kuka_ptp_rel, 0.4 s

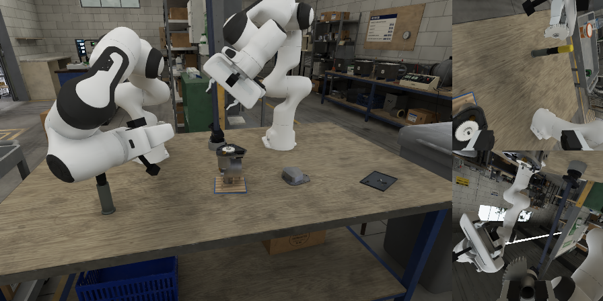R joints 10 44 -27 80 62 143 16, 583 -276 1079, -72 70 -1, -65 -68 -33, 13. L joints 17 0 23 119 51 43 -12, 500 -82 1149, -1 -68 -74, -32 -70 64, 63. Camera 1310 -239 1325, -89 20 -40, 22 98 -1

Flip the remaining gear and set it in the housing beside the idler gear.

R: PTP_REL {A1 4.58, A2 -0.67, A3 5.35, A4 10.22, A5 10.10, A6 1.62, A7 21.49}
R: GRIP(0.0)
L: PTP_REL {A1 0.96, A2 3.76, A3 0.67, A4 -0.95, A5 3.10, A6 -3.70, A7 13.01}
